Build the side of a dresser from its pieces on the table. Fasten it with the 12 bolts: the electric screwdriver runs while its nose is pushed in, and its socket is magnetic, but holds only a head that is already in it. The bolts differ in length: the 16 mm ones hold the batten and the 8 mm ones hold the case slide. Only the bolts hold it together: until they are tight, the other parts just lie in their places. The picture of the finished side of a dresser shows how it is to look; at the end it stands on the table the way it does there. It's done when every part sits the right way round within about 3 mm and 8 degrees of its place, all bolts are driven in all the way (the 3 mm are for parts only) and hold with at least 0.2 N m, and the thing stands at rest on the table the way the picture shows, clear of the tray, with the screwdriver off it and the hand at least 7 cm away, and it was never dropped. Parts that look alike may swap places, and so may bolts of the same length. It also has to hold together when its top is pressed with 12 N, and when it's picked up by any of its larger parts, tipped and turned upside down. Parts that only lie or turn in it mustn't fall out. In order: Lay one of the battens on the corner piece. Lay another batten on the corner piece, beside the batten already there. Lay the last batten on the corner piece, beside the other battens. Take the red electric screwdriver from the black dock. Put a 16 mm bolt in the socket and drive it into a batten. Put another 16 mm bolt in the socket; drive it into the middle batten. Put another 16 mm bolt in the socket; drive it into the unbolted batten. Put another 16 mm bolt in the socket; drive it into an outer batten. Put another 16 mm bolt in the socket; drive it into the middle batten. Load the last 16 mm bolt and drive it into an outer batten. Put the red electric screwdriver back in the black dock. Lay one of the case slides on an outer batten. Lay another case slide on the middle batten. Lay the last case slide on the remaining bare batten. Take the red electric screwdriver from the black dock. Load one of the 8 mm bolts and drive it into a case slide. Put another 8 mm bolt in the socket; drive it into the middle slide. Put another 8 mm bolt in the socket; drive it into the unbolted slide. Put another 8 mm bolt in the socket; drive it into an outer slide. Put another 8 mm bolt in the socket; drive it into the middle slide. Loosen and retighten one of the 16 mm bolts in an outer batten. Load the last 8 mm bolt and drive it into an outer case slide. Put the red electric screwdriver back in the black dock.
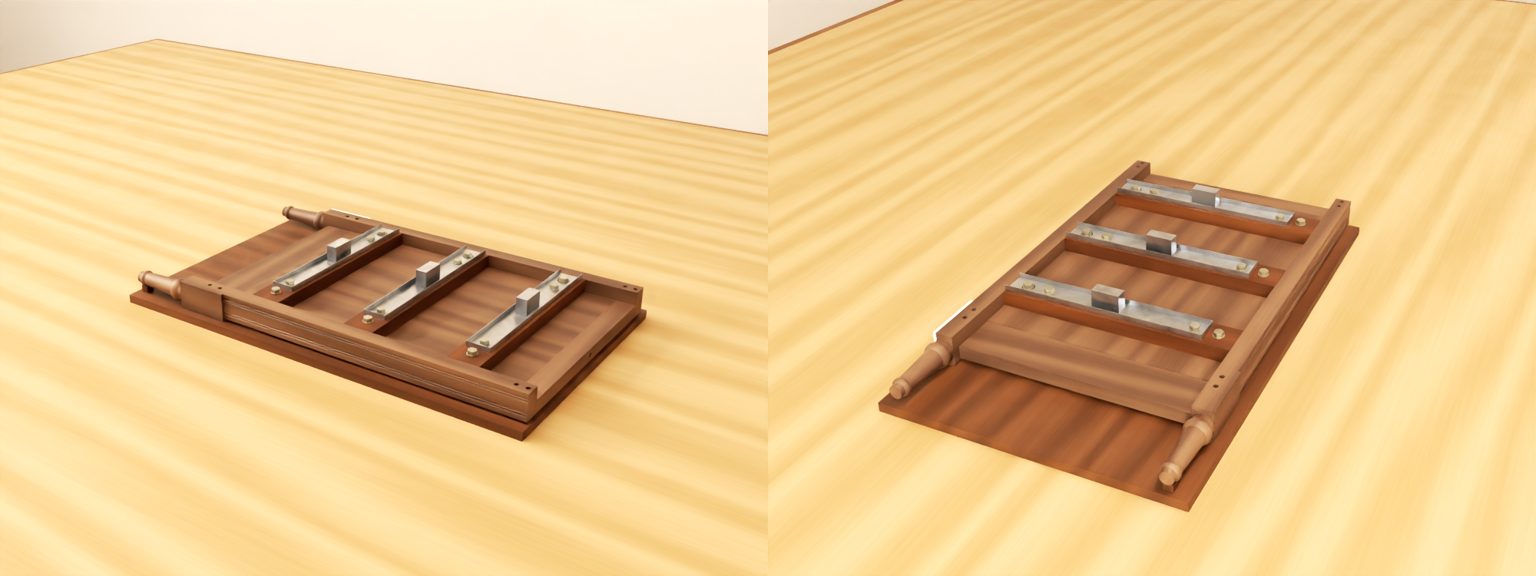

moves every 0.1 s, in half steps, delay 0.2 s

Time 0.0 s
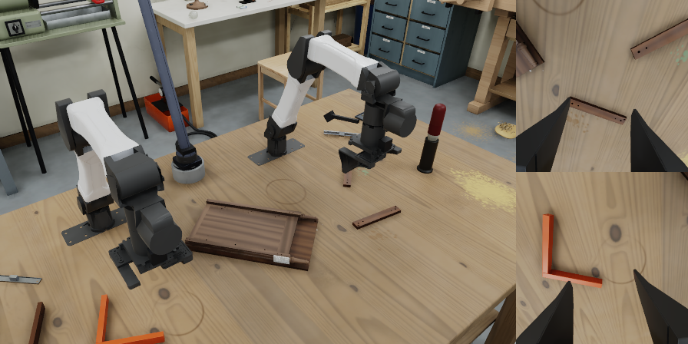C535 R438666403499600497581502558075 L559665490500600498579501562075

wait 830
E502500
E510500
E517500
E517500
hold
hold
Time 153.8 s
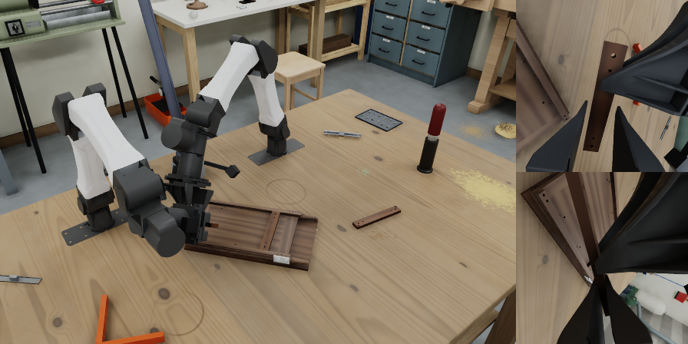C535 R464665436566556551515424563008 L457666440483576437435443450035

L499500499499498499494
hold
L500500497500500500494
hold
L496498499499500501494
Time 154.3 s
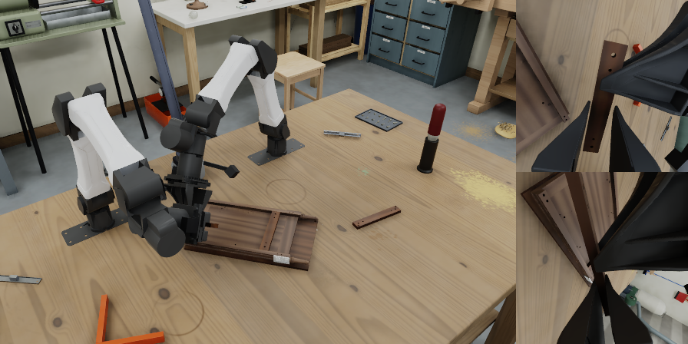C535 R464665436566556551515424563008 L457666439484575436435443449029

hold
L499498496499500501494
hold
L497498497499500501494
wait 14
R501498501501500499513
hold
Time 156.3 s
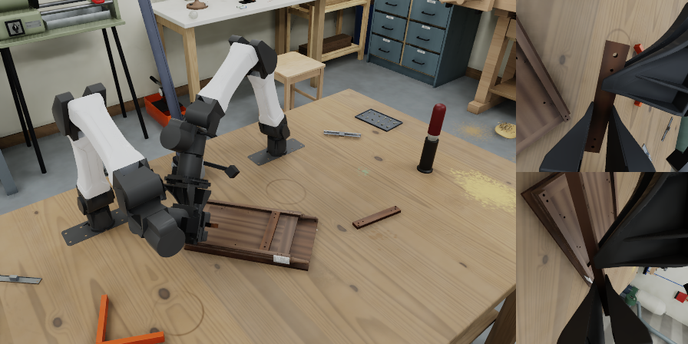C535 R464665436566556551515424563008 L457666440484576437435444449021

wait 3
R499498499
R496494496
R487488487500500500500
R476482479497502503500
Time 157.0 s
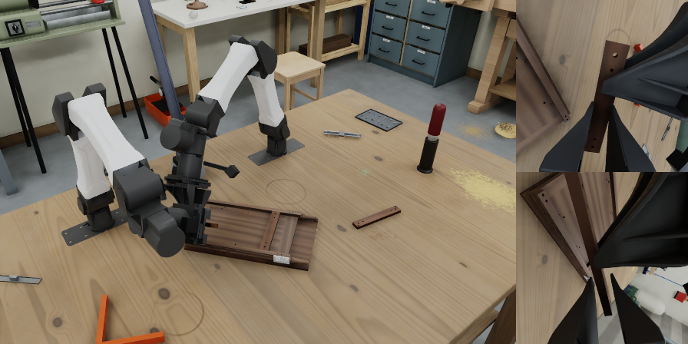C535 R464665436566555551515424563021 L457666440484576437435444449021

R461488471493504510500 L499500496500498503500
R449498464488508519500 L501502496501496504500
R434510459478512531500 L510508498507486510500
R427522454471518541500 L520516500514476514500
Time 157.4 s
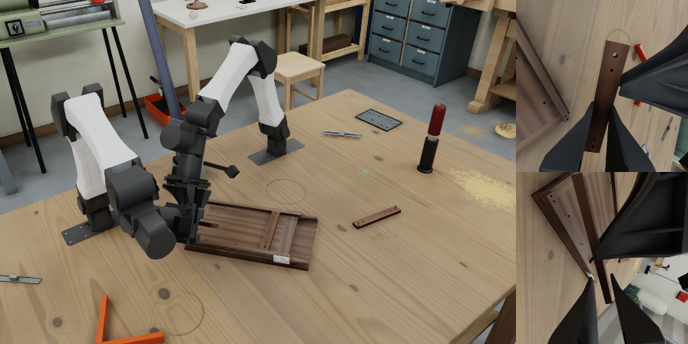C535 R460662433565558549518425564021 L457666440484576437435443449021

R426528450464524549500 L533522504522462521500
R427528449463530550500 L541526506527450526500
R428524445460534547500 L545530511532442528500
R427520440458538546500 L547532515532436528500
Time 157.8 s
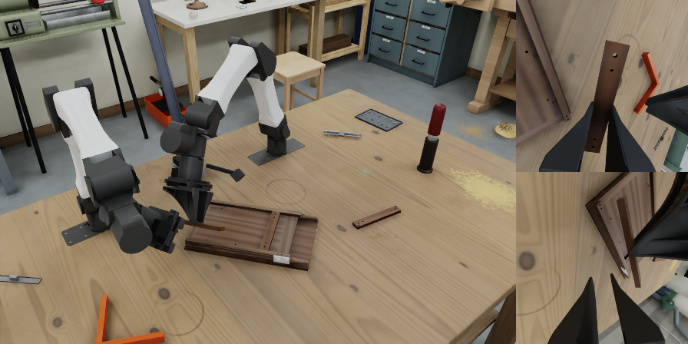C535 R447665424553579530542445572021 L460669440486579441449443436021

R428512442461538540500 L546530522532434528500
R431504447464536534500 L544526526531432525500
R447498460471528524500 L543520530530432524500
R464496474479520516500 L540516533530430521500
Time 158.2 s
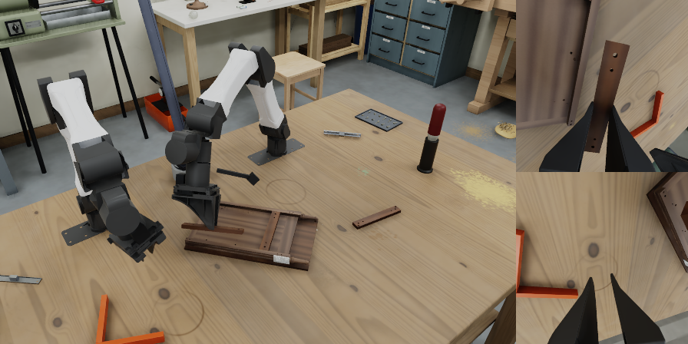C535 R434669413530595496570481569021 L469674442492588453490453412021

R481496488490512507500 L537512536529428519500
R493498496 L533510538529426517500
R499500499 L529506539527424515500
L526502539528424514500
